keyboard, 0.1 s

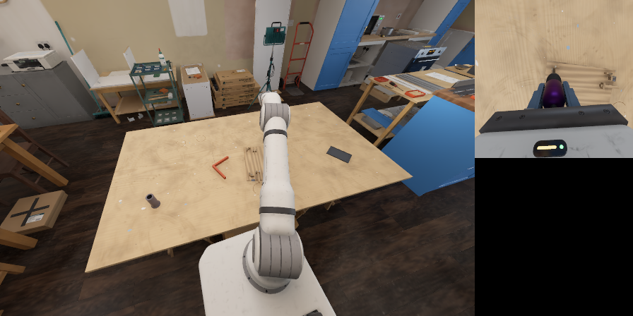R 221 641 823, 30 96 -1, 24 -8 -97, 35. Base. Head -19 48. Camera 824, 0 74 67, 100 0 0

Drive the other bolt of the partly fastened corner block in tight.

> d9 r2 s2 j3 x35
